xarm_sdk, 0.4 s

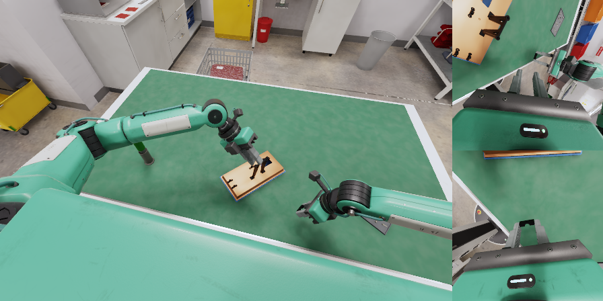R 389 -201 109, 7 30 -95, 84 -53 -10, 31. L 464 -1 247, -18 -68 -71, -19 -69 70, 24. Base. Camera 125 16 771, 56 14 -82, 23 -97 0
right.set_servo_cartesian([388.8, -200.6, 108.6, -173.9, -16.7, 55.9])
right.set_gripper_position(237)
left.set_servo_cartesian([464.0, -0.8, 247.0, 135.4, -0.2, -15.1])
left.set_gripper_position(183)
base.move(0.0, 0.0, 0.0)

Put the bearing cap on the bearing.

right.set_servo_cartesian([421.5, -119.6, 156.8, -174.9, -34.4, 67.3])
right.set_gripper_position(159)
left.set_servo_cartesian([462.0, -15.4, 229.1, 135.4, -0.2, -15.1])
